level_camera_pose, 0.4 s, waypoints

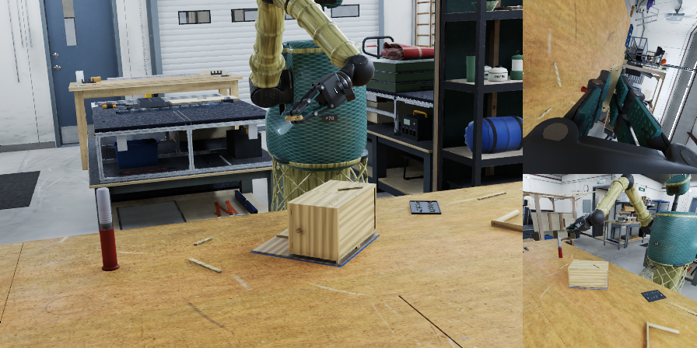R 86 225 1646, -76 43 -50, -44 -89 -9, 12. Base. Camera 626, -1 22 97, 100 5 0
R522556662424543450456411491012 B500500500

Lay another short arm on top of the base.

R528569664451581468423442473000
